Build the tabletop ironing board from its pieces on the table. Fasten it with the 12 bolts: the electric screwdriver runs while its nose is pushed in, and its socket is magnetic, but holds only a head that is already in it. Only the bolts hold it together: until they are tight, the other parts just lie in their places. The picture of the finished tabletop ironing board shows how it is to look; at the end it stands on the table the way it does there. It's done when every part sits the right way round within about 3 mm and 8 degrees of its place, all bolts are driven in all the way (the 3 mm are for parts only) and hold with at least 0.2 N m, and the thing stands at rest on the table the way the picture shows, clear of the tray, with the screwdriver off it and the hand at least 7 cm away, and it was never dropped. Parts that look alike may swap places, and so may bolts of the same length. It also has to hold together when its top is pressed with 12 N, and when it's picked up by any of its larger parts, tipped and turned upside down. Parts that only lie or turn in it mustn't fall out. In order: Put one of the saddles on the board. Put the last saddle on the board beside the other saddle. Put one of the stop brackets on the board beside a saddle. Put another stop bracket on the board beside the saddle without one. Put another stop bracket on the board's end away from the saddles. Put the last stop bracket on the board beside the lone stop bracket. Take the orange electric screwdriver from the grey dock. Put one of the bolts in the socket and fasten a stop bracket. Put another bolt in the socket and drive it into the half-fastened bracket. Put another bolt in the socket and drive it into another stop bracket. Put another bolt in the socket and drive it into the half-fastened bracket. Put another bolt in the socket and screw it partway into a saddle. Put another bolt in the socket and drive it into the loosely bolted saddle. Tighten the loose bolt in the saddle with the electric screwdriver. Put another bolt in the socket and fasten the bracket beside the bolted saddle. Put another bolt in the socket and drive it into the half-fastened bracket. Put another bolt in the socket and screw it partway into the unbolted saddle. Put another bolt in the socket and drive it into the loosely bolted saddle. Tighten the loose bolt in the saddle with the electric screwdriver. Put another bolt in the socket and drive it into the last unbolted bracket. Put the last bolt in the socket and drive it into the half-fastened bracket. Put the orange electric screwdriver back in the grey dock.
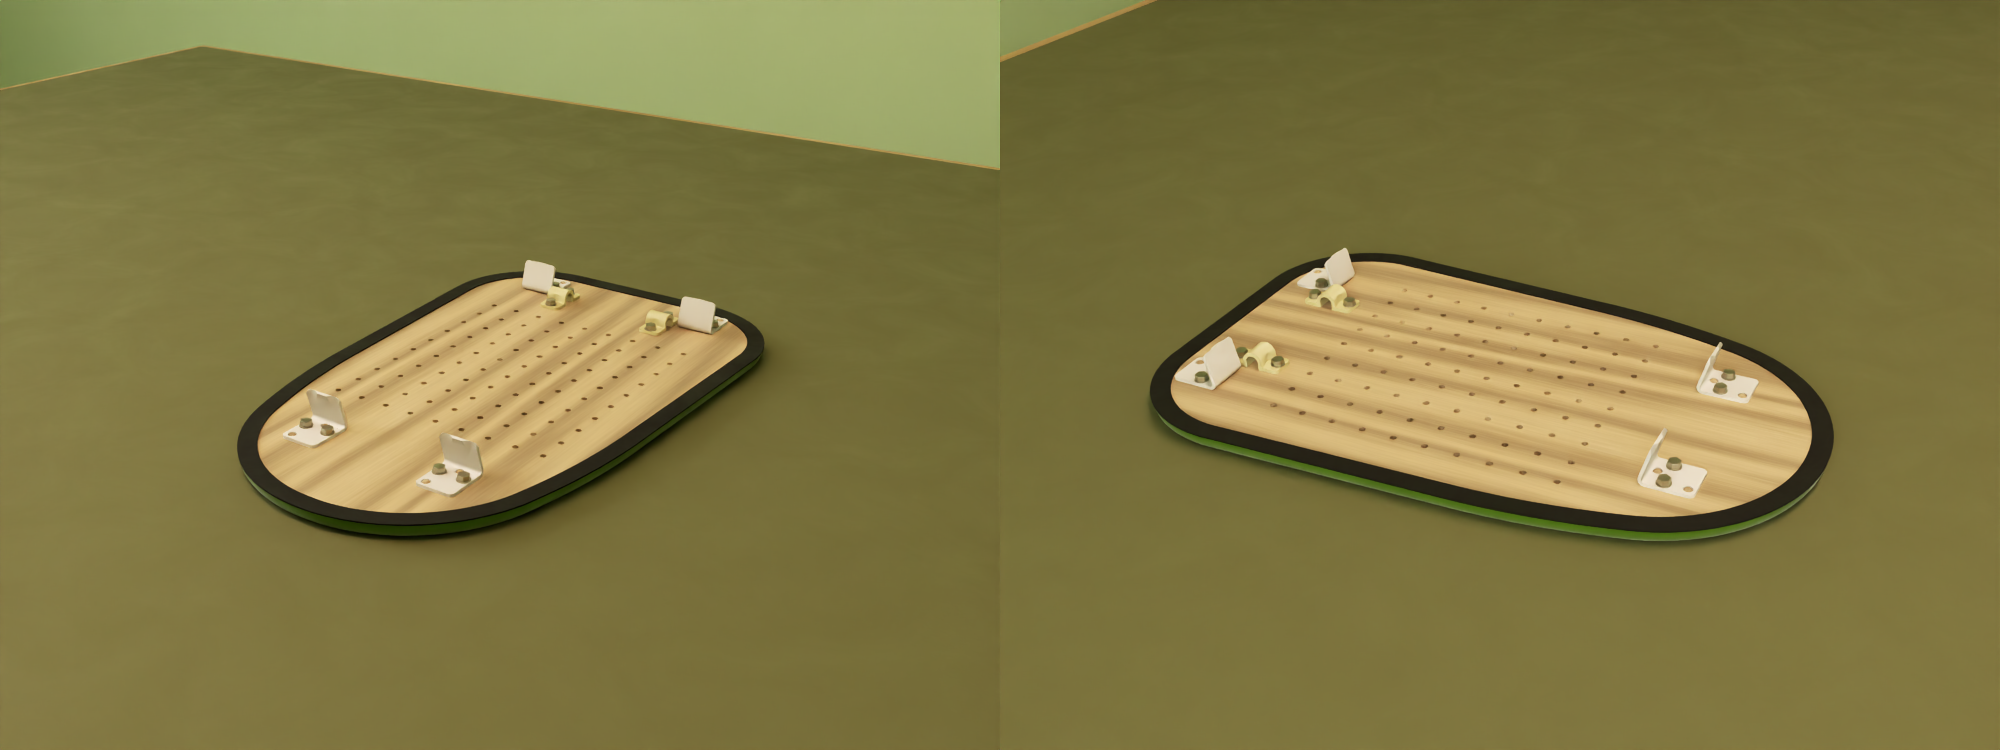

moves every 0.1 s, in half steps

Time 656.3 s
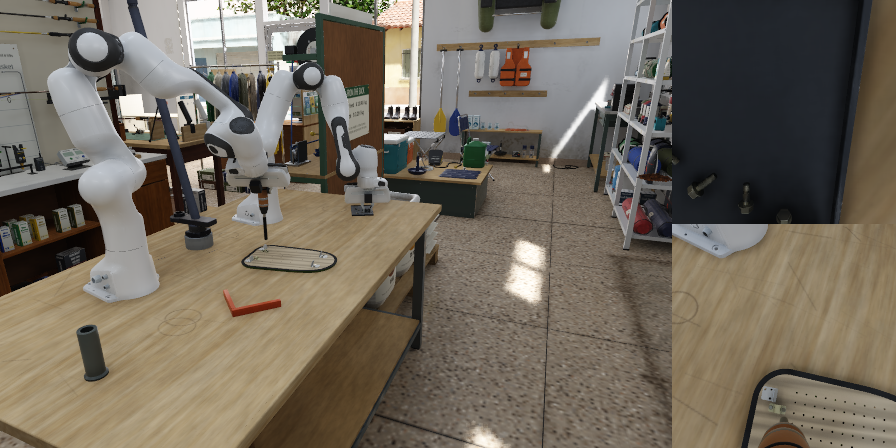C518 R438596619507582557599500488033e342487565 L533651736500600500600500503008e474505731

hold
hold
hold
hold
L500502500
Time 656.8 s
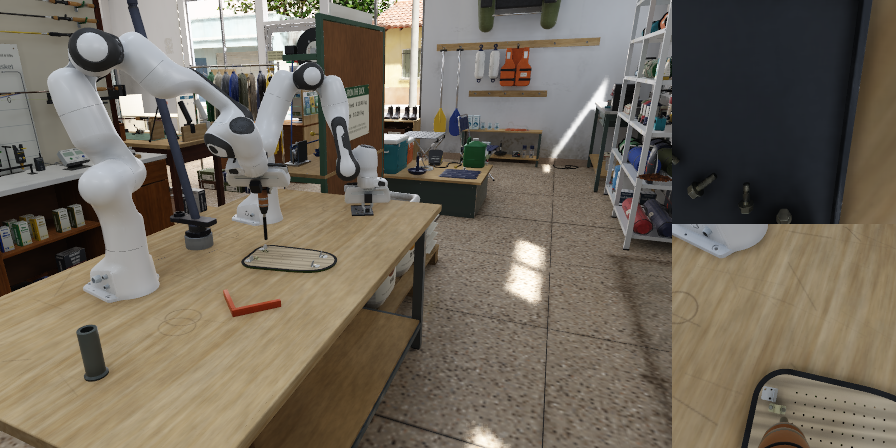C518 R438596619507582557599500488033e342487565 L533651736500600500600500503002e474505731

L500502500500500500496
L500504500
hold
L498506501500500500509
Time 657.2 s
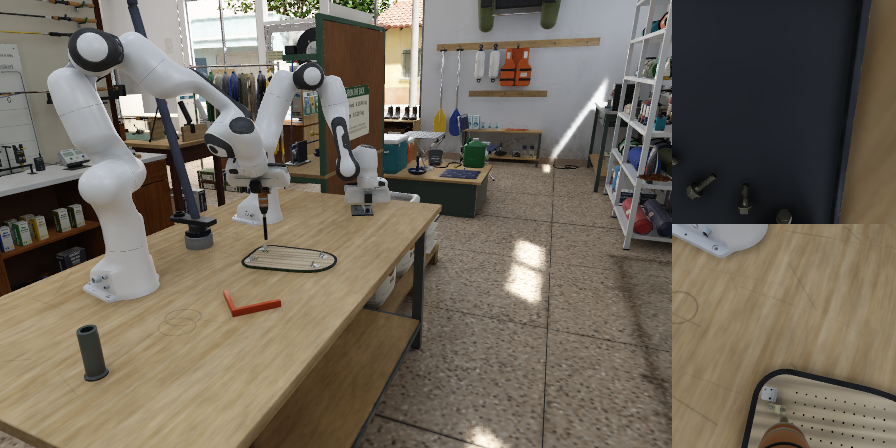C518 R438596619507582557599500488033e342487565 L533651736500600500600500503001e474505731

hold
L497508499
L499506498
hold
hold
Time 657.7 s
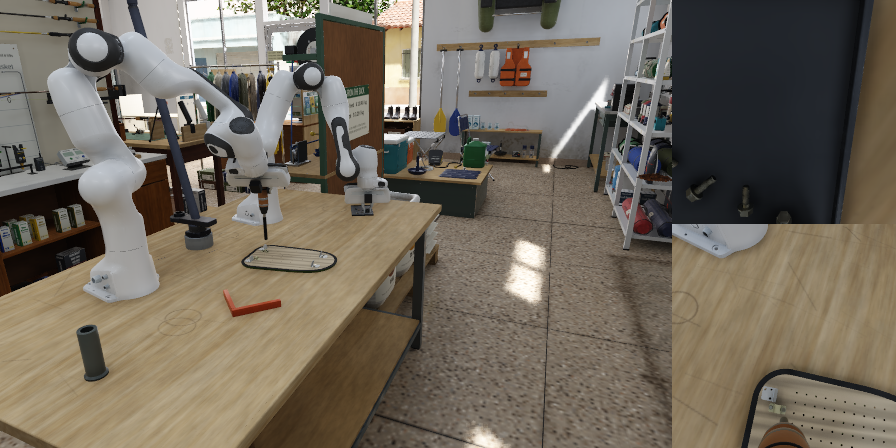C518 R438596619507582557599500488033e342487565 L533651736500600500600500503002e474506731

hold
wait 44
R500494500 L499500498
R500478500 L499482498
R506460499500496500500 L501458495
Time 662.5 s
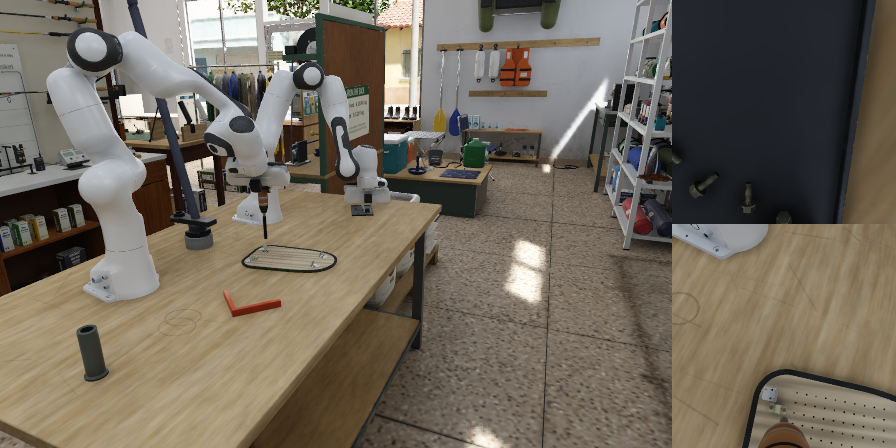C518 R438594619507582557599500488033e341488565 L533650736500600500600500503002e473505731

R524446493500488500500 L512438477502496499500
R546440487500482500500 L520436451504490500500
R565440481500478500500 L528448424508488502500
R573442479501474502500 L532464408511484503500
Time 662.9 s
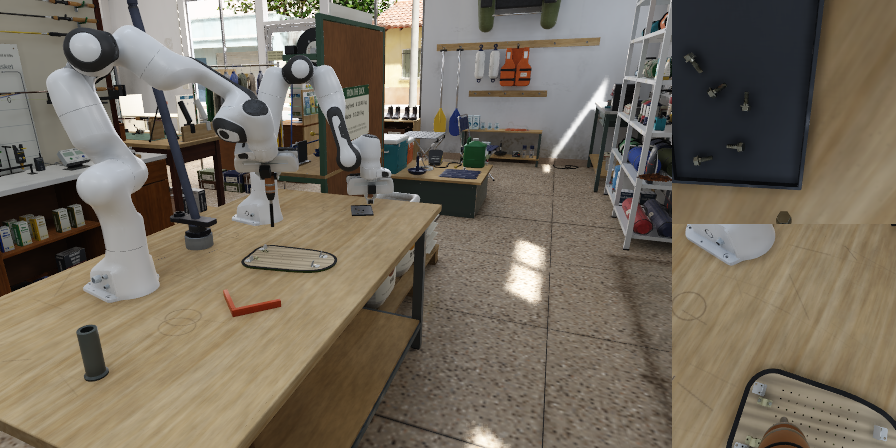C518 R446582616500582557600500501033e343487564 L537637726500600503600499509002e465498724

R578446476503470501500 L530472400513480502500
R579450477502470499500 L524472398513480502500
R578454478500472500500 L515472399514478504500
R574456480500474500500 L508474398516472504500
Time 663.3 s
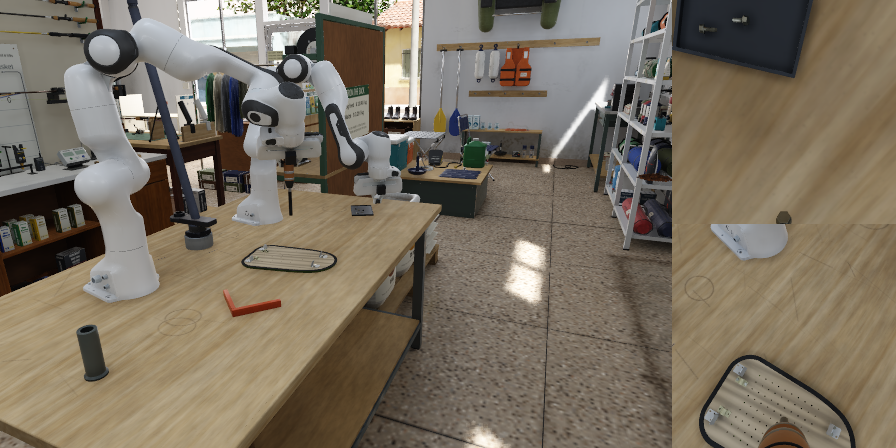C518 R463571612486582555597501523033e359488562 L542631704497599512597500525002e464498715

R564462484502478499500 L503474397517468506500
R552470486502482499500 L495474396519466510500
R538478490502486499500 L487474397520464511500
R527486494500492500500 L478476397521460513500
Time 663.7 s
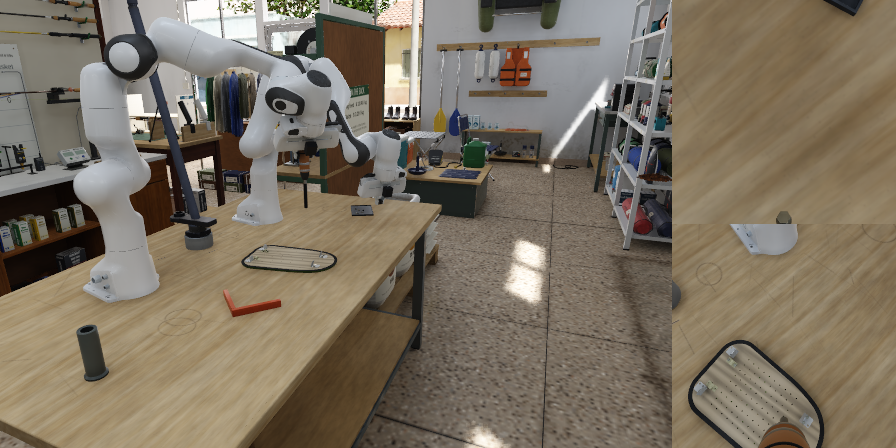C518 R474565608478582553593500537033e372491559 L541626682486596524587500550002e465500705

R512492497500496500500 L469478398522456515500
L464480398523454519500
L456480400520452523500
L449482407519448526500
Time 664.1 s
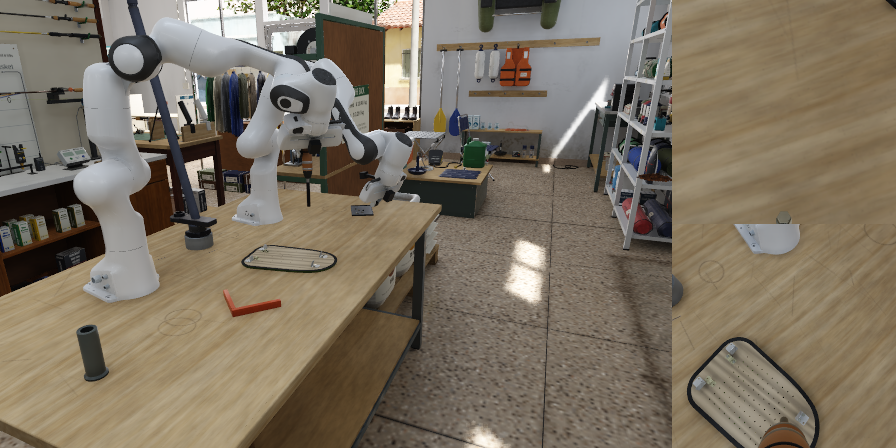C518 R476564608477582553592500539033e374491559 L535622663468590530568499573002e469505696

L446484414517446529500
L445488421515446533500e535538480
L445488428510446533500
L443488434507446533500
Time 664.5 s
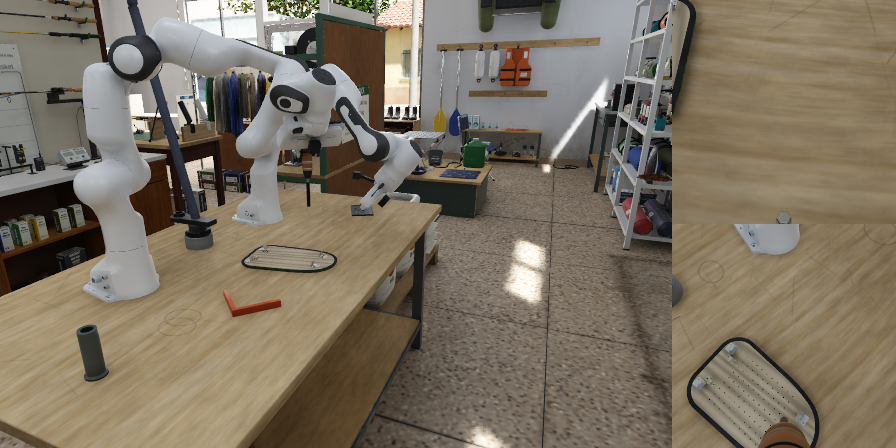C518 R476564608478582553592500539033e373491559 L523618645440577523534499594002e475512691

L443490441504444535500
L440492449499444535500
L440490456497444534500
L441490458494444534500
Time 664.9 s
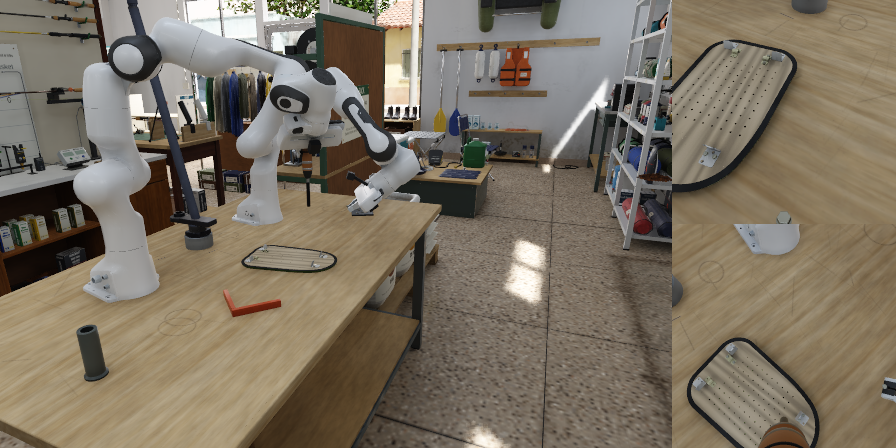C518 R476564608478582553592500539033e373491559 L508616631418556492490499600002e476513692

L442492464490442531500
L442494467488442530500
L440492468485442530500
L439494466482444529500
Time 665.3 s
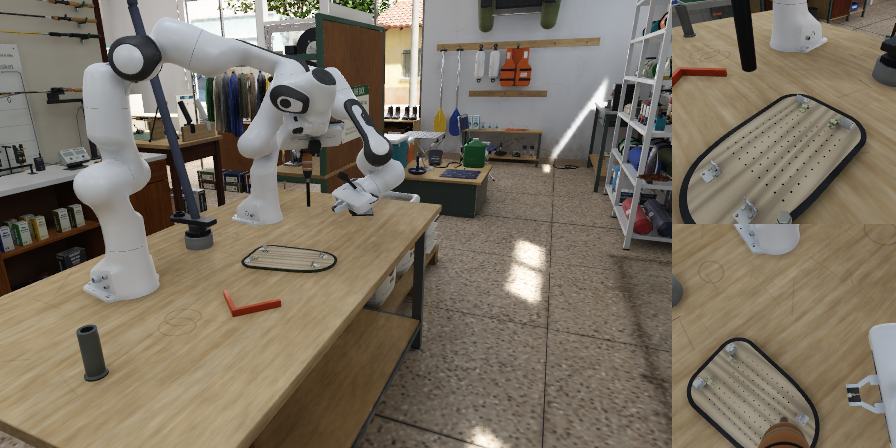C518 R476564608477582553592500539033e374491559 L495614623418535454451499587002e473508697

L439494462482446524500
L438496460482452520500
L444498459486466512500
L455500462494480506500
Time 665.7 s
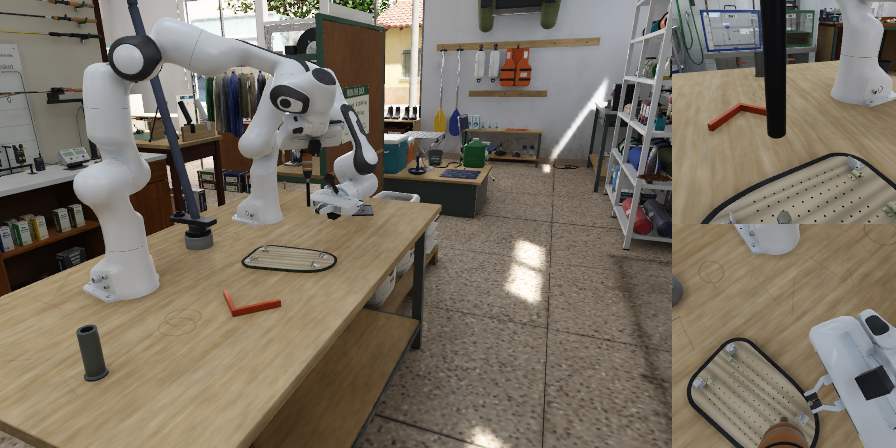C518 R476564608477582553592500539033e374491559 L483613615433517428427500568002e469504698

L468500468498492501500
L480500477
L489502488
hold
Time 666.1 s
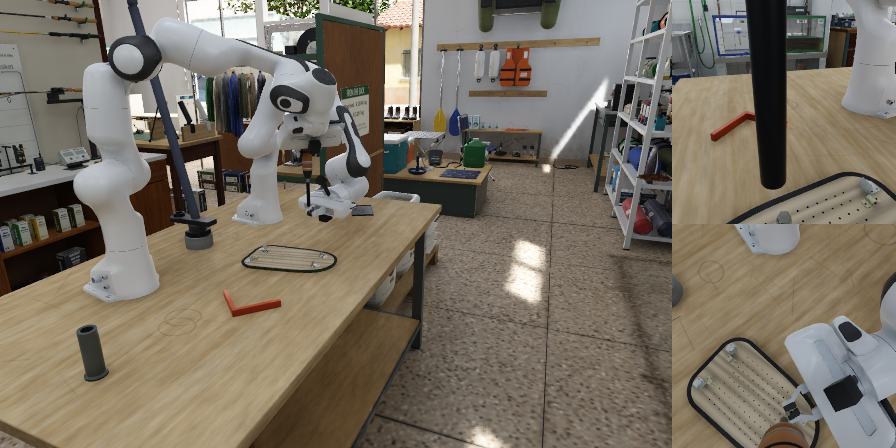C518 R476564608477582553592500539033e374491559 L477613609436515424423500564002e467504696

hold
hold
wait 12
R501500502
R501504506
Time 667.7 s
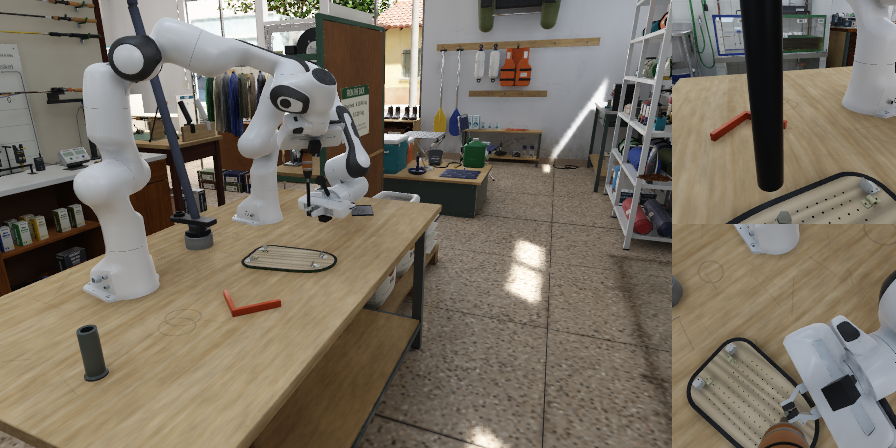C518 R476564608478582553592500539033e374491559 L477613609436515424423500564002e467504696

R500510512
R500512512
R500510507
R501508502
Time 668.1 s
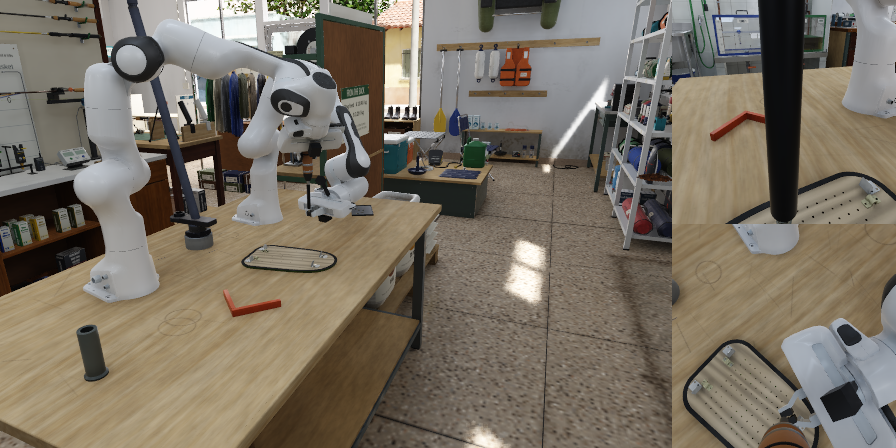C518 R476566610477582553592500539033e375491559 L477613609436515424423500564002e467504696

R500506500
R500506500
R500504500
R500504500 L500498500
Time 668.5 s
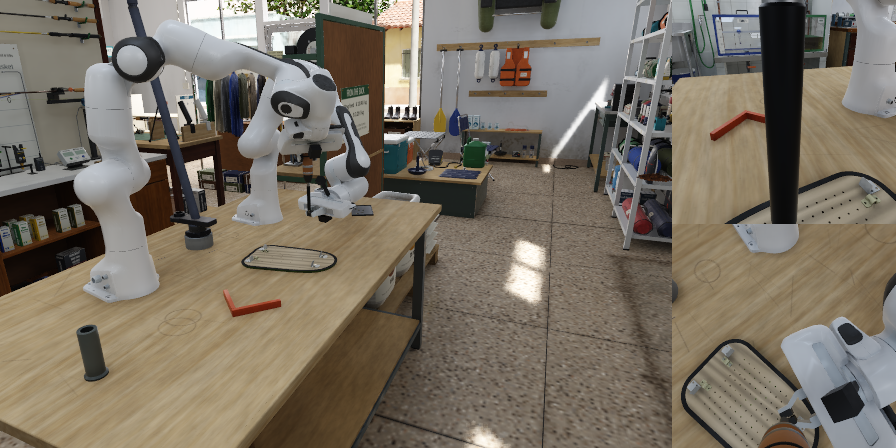C518 R476568610477582553592500539033e375492559 L477613609437515424423500564002e467504696

R500506500
hold
R499504498 L500498500498498501509
R499506498
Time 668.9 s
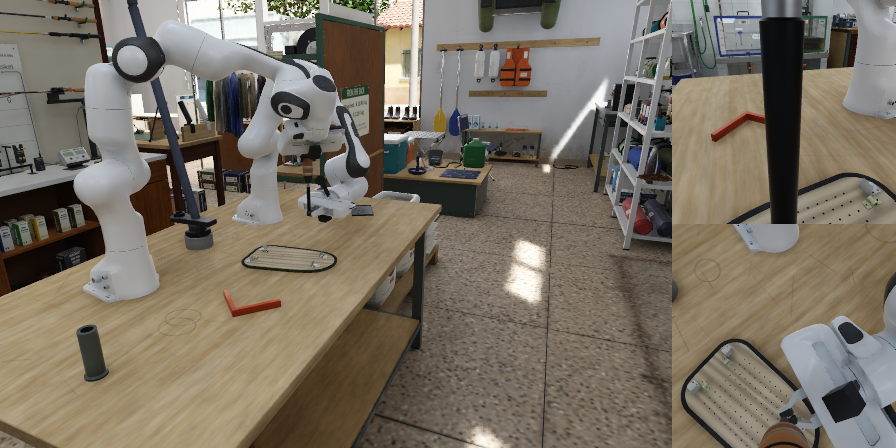C518 R476568610477582553592500539033e375492559 L477613609437514424423500564003e467504696

R499508498
R499510498
R499510498 L501498497499500503500
R499508498 L501496497491500508500
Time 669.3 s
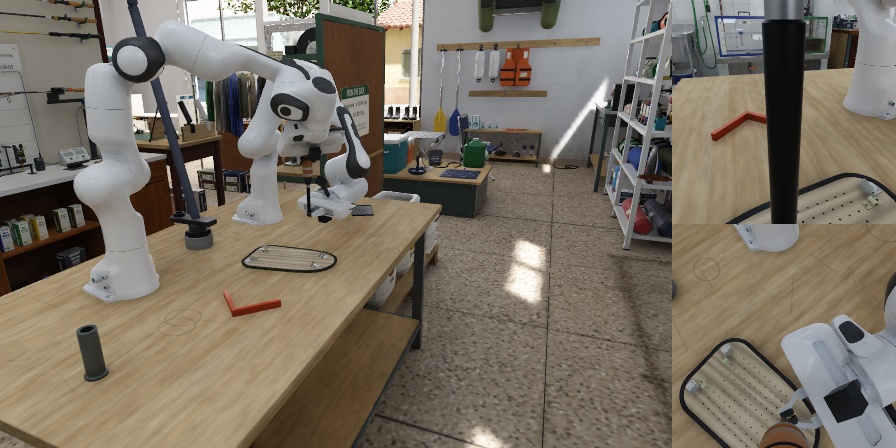C518 R476569610478582553592500539033e375492559 L477613609437513424423499564003e468504696

L499496498485500511500
L499498498486500512500
R501504502 L499498498488500511500
R501498502 L500496500
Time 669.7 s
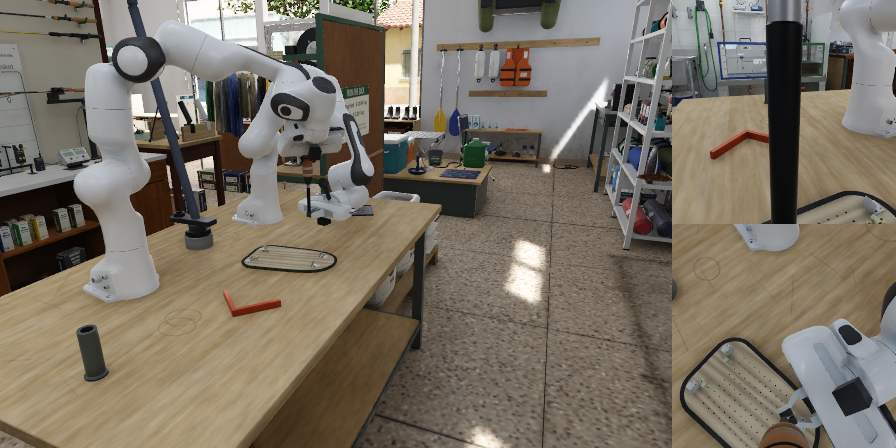C518 R476569610477582553592500539033e375492559 L476613608436501423423499564003e473508696

R498496501 L500496500
L500496500
hold
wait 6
R500500500 L500500500500500500515
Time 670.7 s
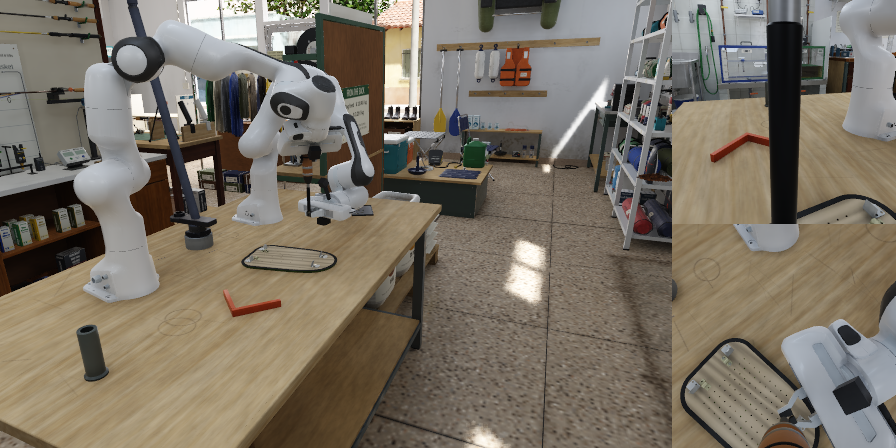C518 R476568610478582553592500539033e375492559 L476613608436501423423499564002e473508696

hold
hold
hold
R503494501 L501500502
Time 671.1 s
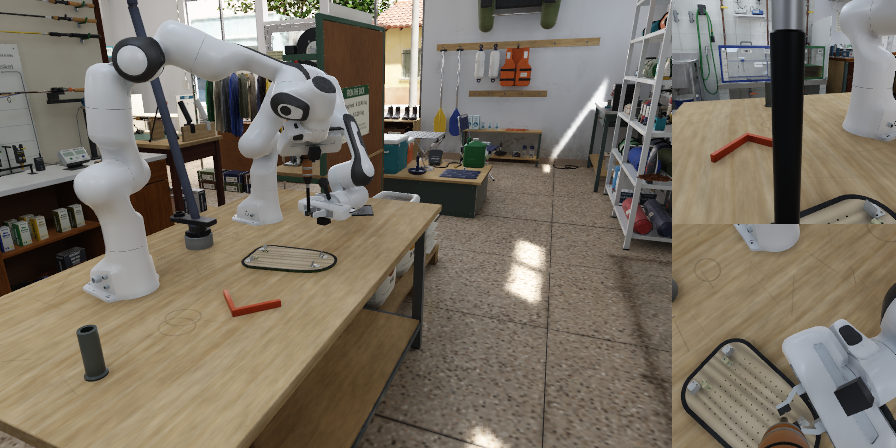C518 R476569610477582553592500539033e375492559 L476613608436501423423499564017e473508696

R502486499
R500480500
R500476500
R500480500
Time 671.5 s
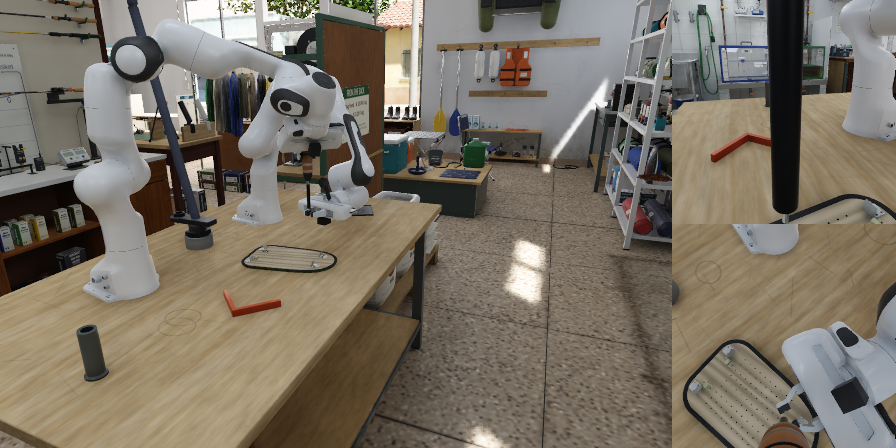C518 R476565610478582553592500539033e374491559 L477613609436501423423499564017e473508696

hold
hold
hold
R500498500
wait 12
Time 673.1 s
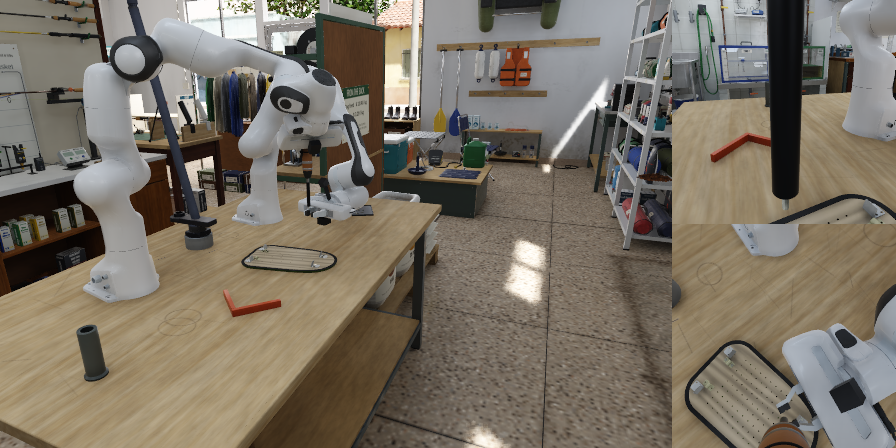C518 R476564610478582553592500539033e374491559 L477613609436501423423499564017e473508696

hold
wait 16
L499516498
L497538499
R483508507 L497562502502504499500
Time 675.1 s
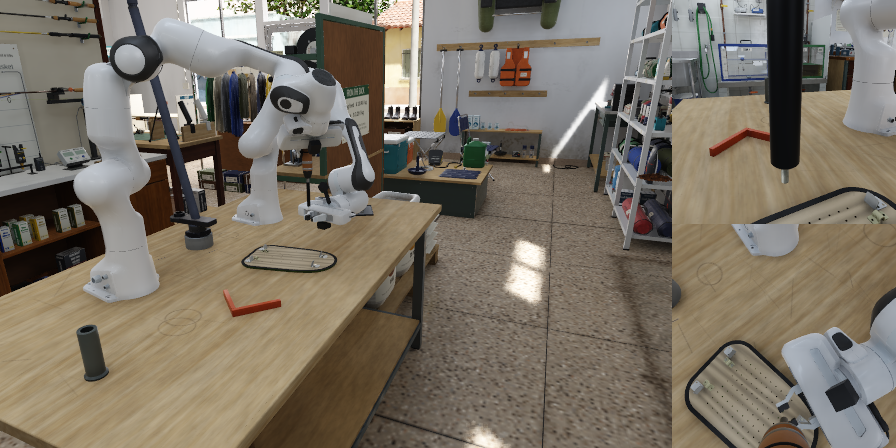C518 R476564610478582553592500539033e374491559 L476618609436501423423499564017e476511695

R462520515 L495576503506506494497
R437532527499500498500 L490572506515516487509
R420542530499502498500 L484558509525526476500
R411548533499502498500 L483538510529534467500
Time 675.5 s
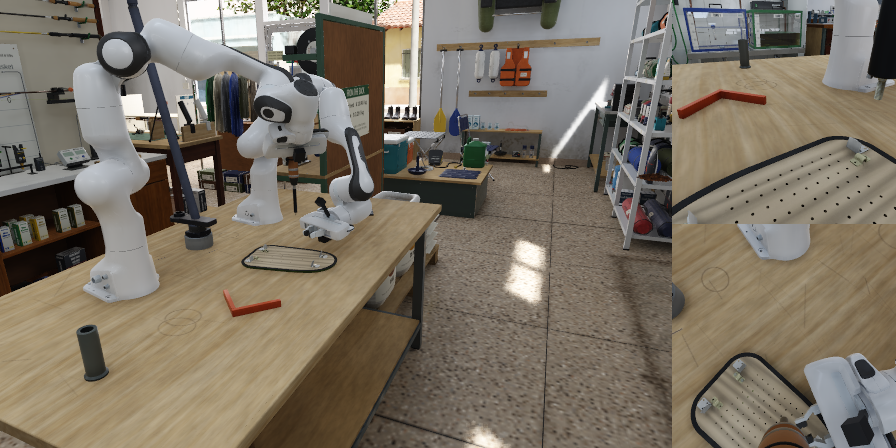C518 R464571615479582553592499538033e365489561 L474631610428514432431499572015e479517690

R410550531 L481524511531536461497
R410550529497500499500 L479518512529538458500
R410552524496500498500 L479516512525538455500
R417556520 L482520513522538455497
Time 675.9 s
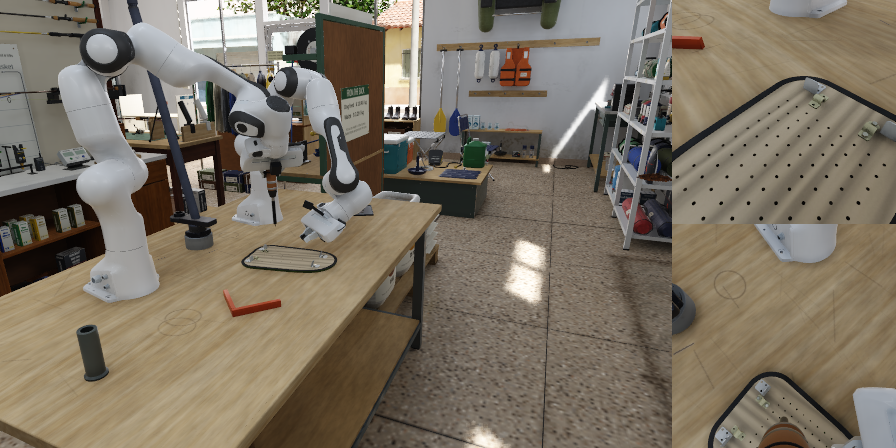C518 R442584622481583552593498537033e352487564 L470637613423551462456500590009e470511684

R427556514499500498500 L484522512520538454500
R445554509 L486530508514528464497
R464552505 L491538505509516479500
R481546504 L496536505504508491497
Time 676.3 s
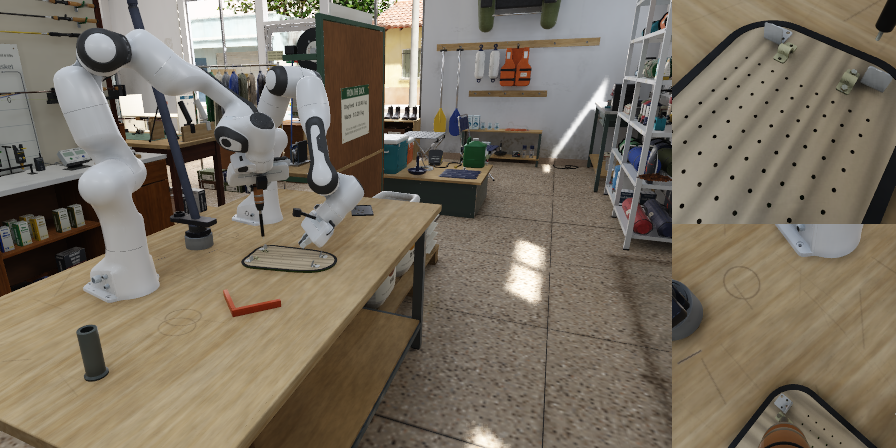C518 R433594624481583552593497537033e348487565 L468642614430568480472500596002e464510680

R494538501 L498526501
R500520500 L500516500
L500510500
L500506500
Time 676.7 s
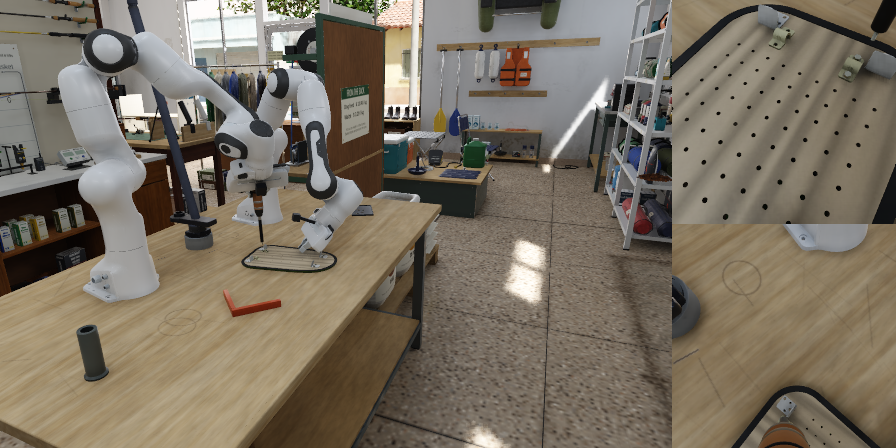C518 R432600624481583552593498537033e351487565 L467647614430569481474500596000e465512678

L500504500
L500504500
L500504500
L500506500
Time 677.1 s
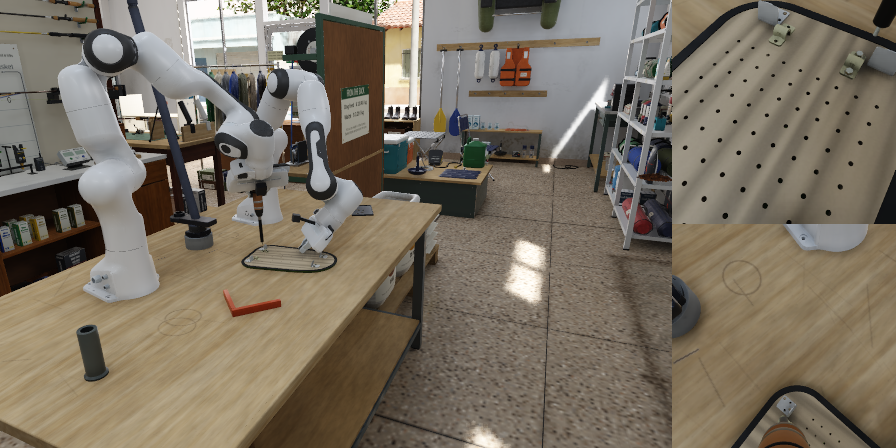C518 R432600624481583552593498537033e351487565 L468647614431570481474500596000e465512678

hold
L500506500
L500508500
hold
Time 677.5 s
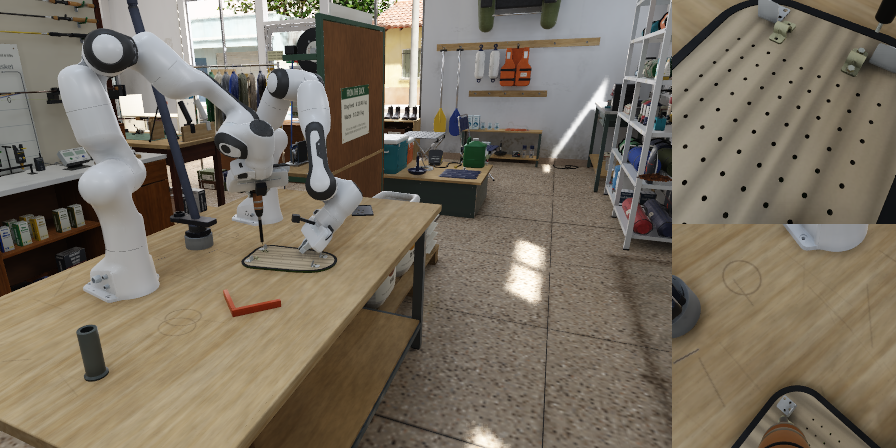C518 R432600624481583552593498537033e351487565 L468648614432571480474501596000e465512678

hold
hold
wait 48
R498500504
R493504511499502498500
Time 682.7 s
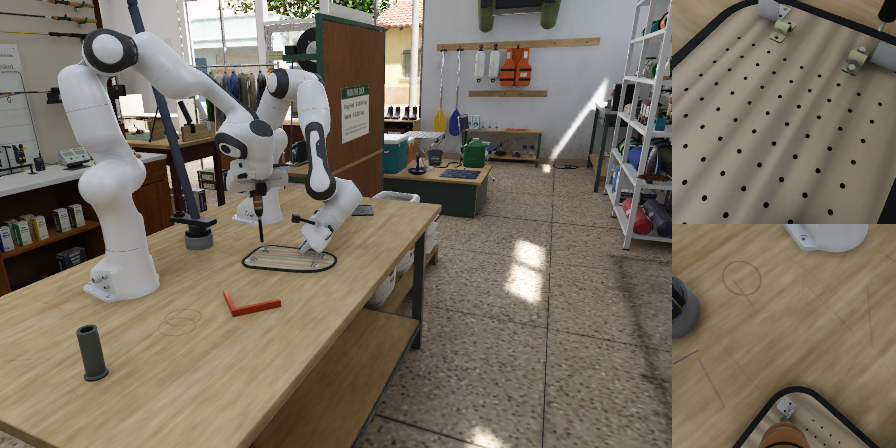C518 R431600624481583552593498537033e351487565 L468648614432571480474502596000e465512678

R492508514 L500508500
R493512511
R498514504 L500510500
R498516501
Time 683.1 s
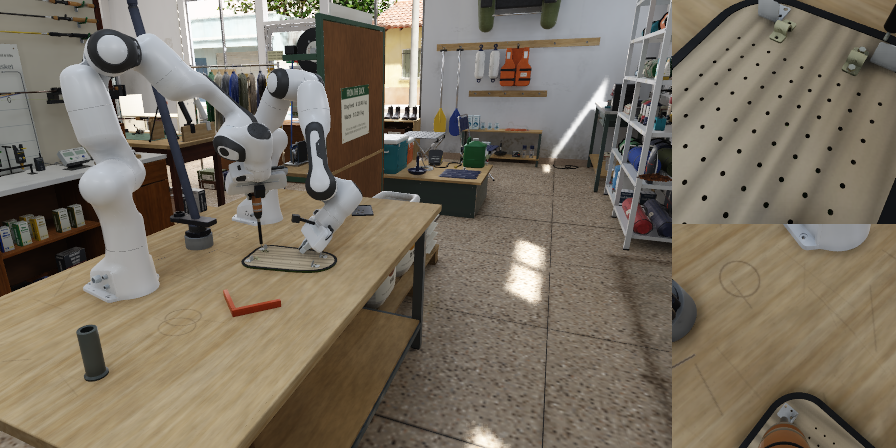C518 R430603626482584552593497537033e352488566 L468648614432571480474502596000e465512678

R502514499
R503512501
R504506500
hold
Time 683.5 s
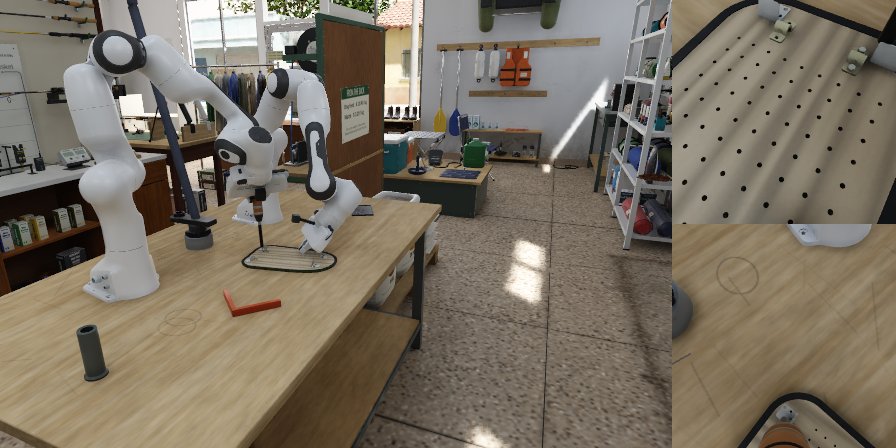C518 R431605626482584552593497537033e355488566 L468648614432571480474502596000e465512678

hold
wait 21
R500500500
R502502499502500499500
hold
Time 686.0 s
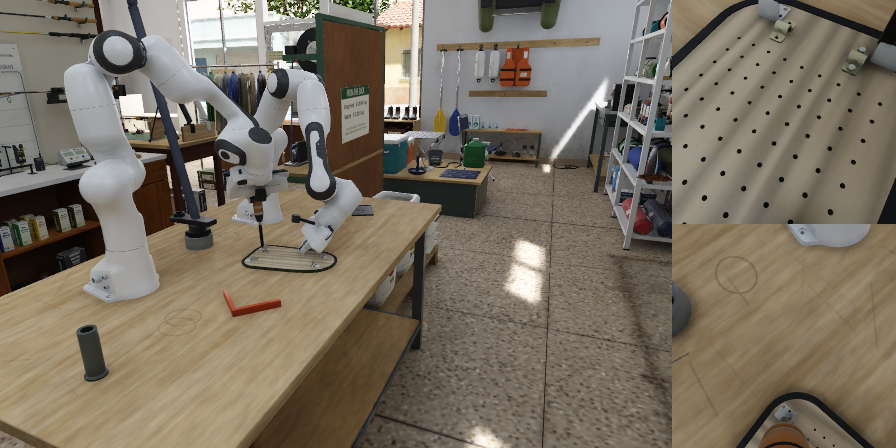C518 R431605626482583552593497537033e356488566 L468648614432571480474502596000e465512678

R500502500
R500502500
R500504500
hold
R500506500
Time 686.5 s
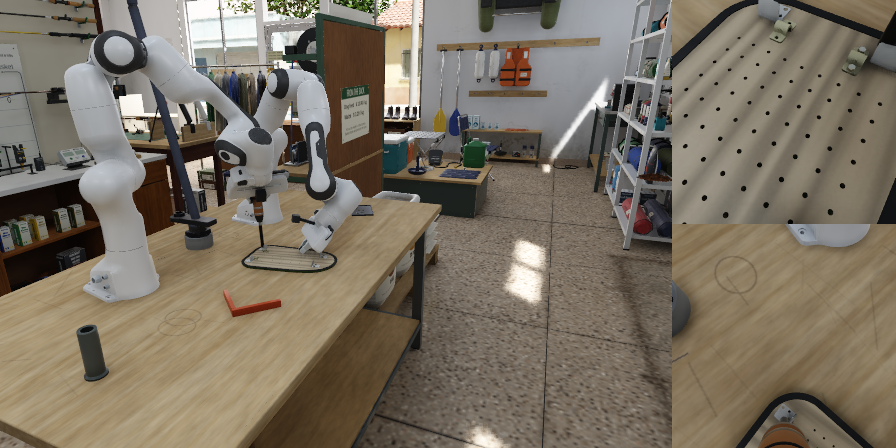C518 R431606626482583553593497537033e356488566 L468648614432571480474502596000e465512678

hold
hold
R500504500
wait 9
R499504498
R496504498
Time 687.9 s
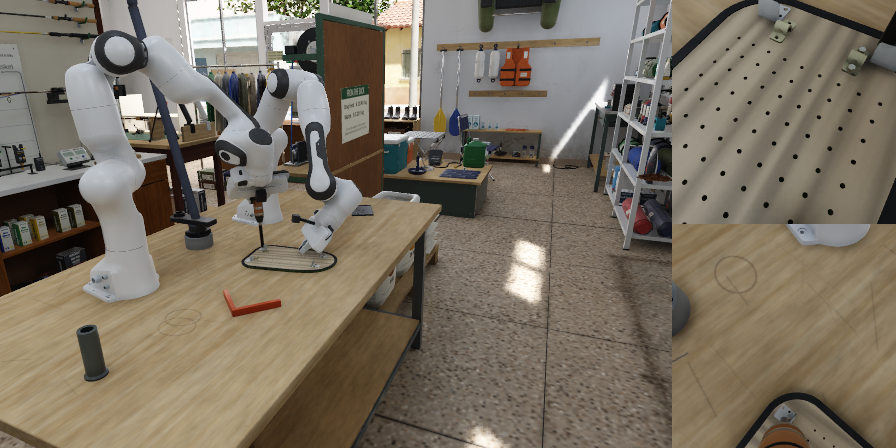C518 R431606626482583553593497537033e356488566 L468648614432571480474502596000e465512678

R495504496
R495504496
hold
hold
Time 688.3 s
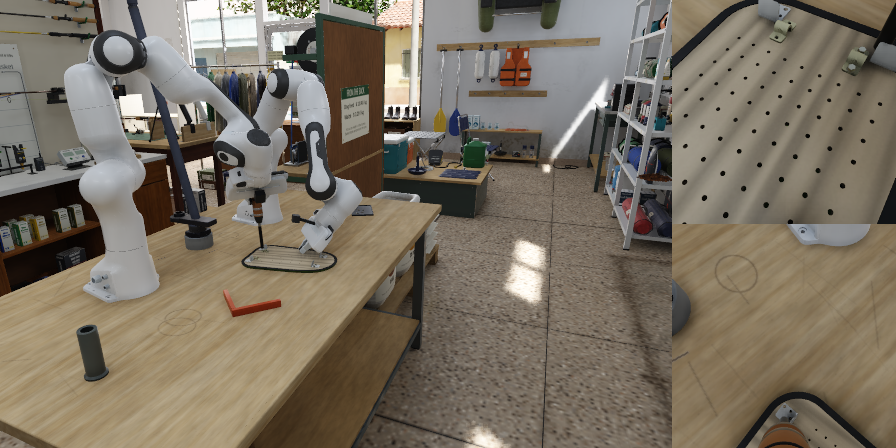C518 R430607626483583553593496536033e356488566 L468648614432571480474502596000e465512678

R501498502
R504498502
hold
hold
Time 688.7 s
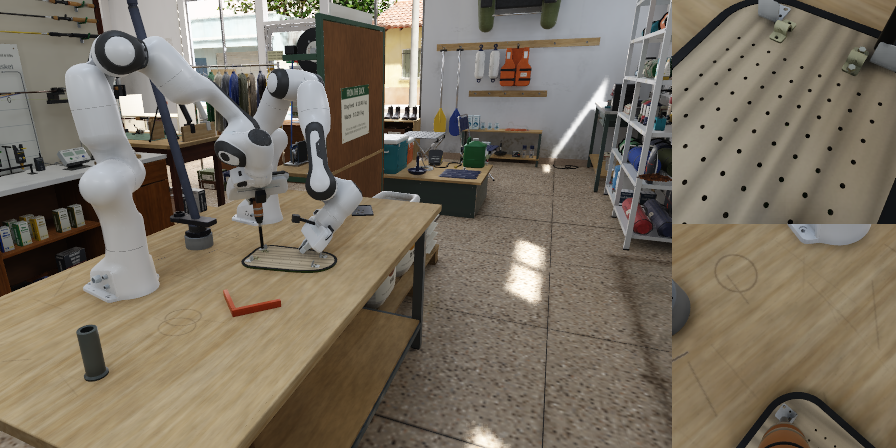C518 R431607626482583552593497537033e357488566 L468648614432571480474502596000e465512678

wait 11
R500500500
hold
R500502500
R500504500
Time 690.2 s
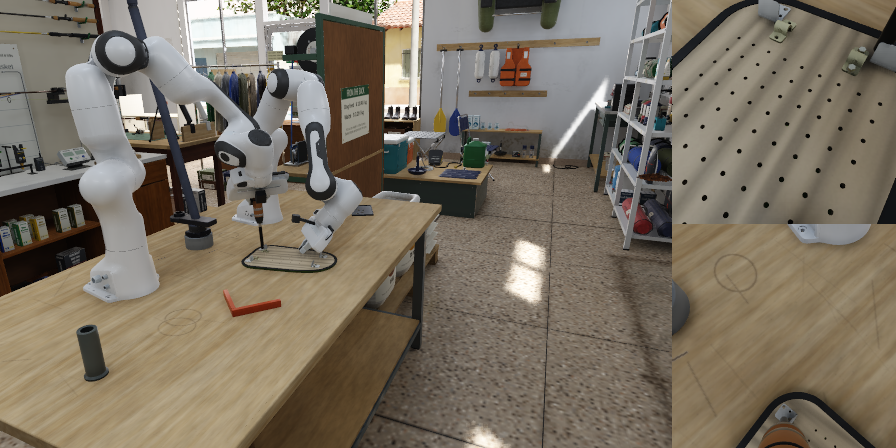C518 R431607626482583553593497536033e357488566 L468648614432571480474502596000e465512678

R500506500
R500508500
R500508500
hold
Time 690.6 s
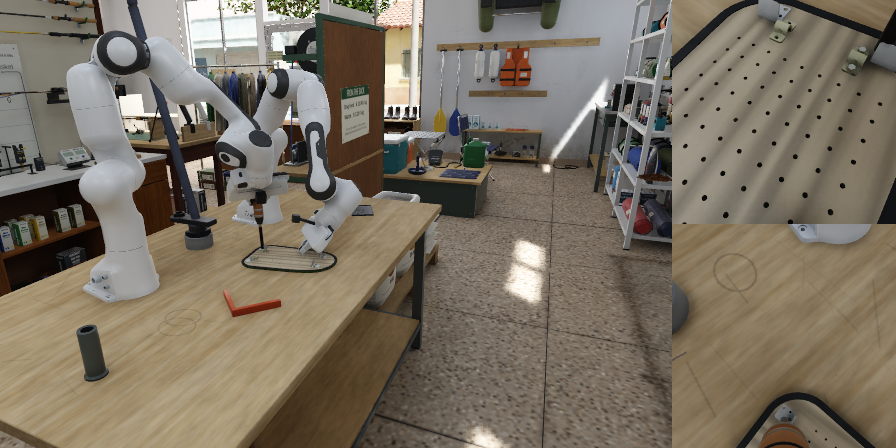C518 R431607626482583553593497536033e358488566 L468648614432571480474502596000e465512678

R498506501
hold
R497508499
R499508498
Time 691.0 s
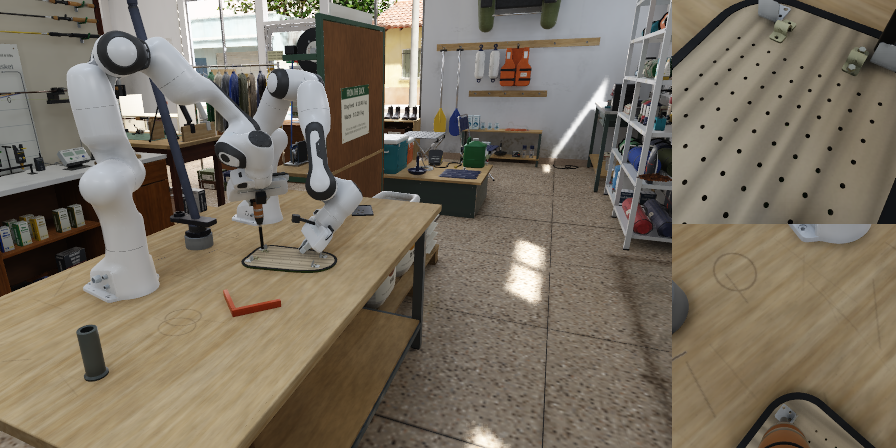C518 R431608626483583553593496536033e358488566 L468648614432571480474502596000e465512678

hold
R502506499
hold
R500506500
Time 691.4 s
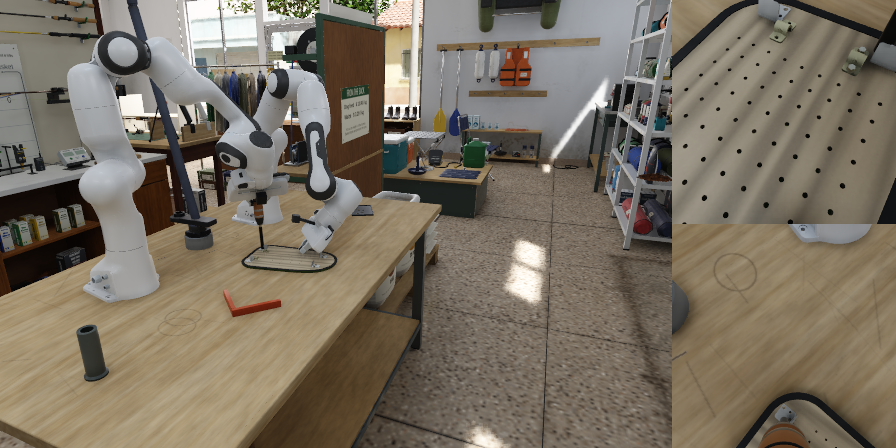C518 R431608626482583553593497537033e358488566 L468648614432571480474502596000e465512678

R498508501
hold
hold
hold
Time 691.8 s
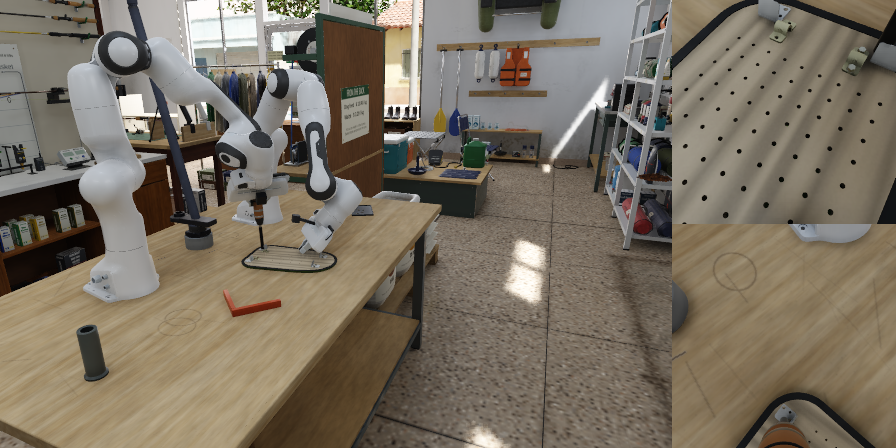C518 R431608626482583552593497536033e358488566 L468648614432571480474502596000e465512678

hold
hold
R499508498
hold
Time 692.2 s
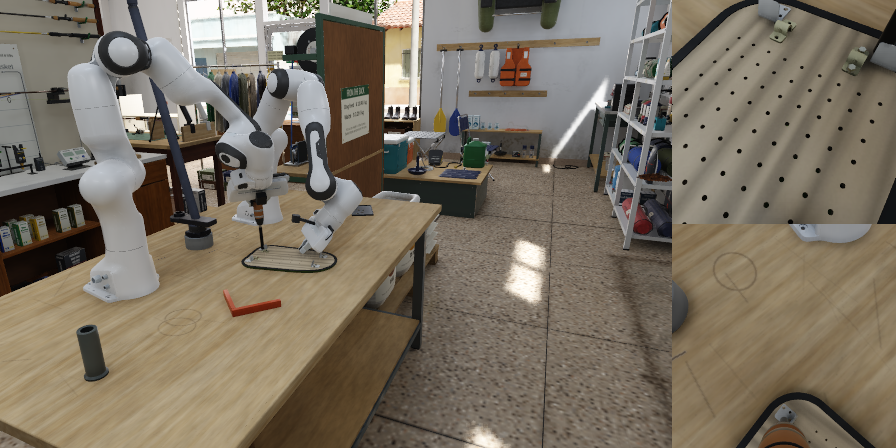C518 R431608626482583553593497537033e358488566 L468648614432571480474502596000e465512678

hold
hold
hold
R500508500
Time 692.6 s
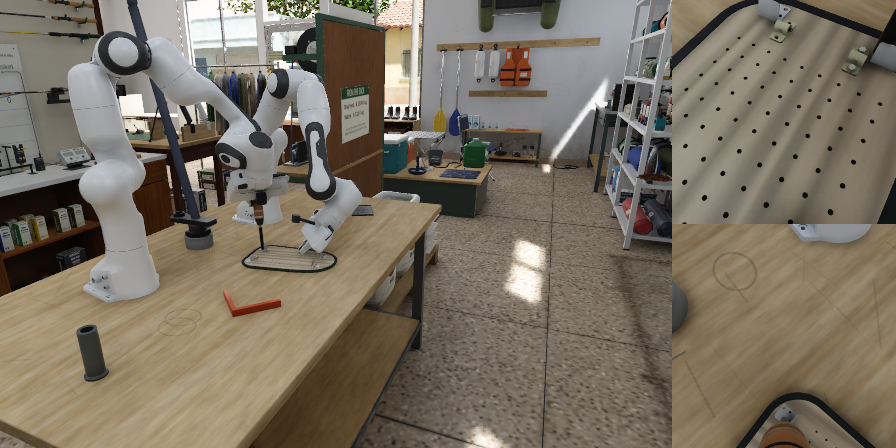C518 R431608626482583553593497536033e359488566 L468648614432571480474502596000e465512678

hold
hold
hold
hold
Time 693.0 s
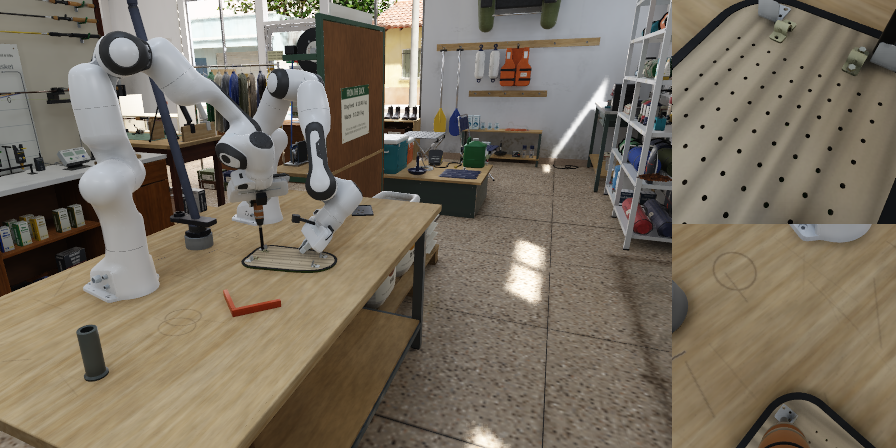C518 R431609626482583553593497537033e359488566 L468648614432571480474502596000e465512678

hold
R498508501
hold
hold
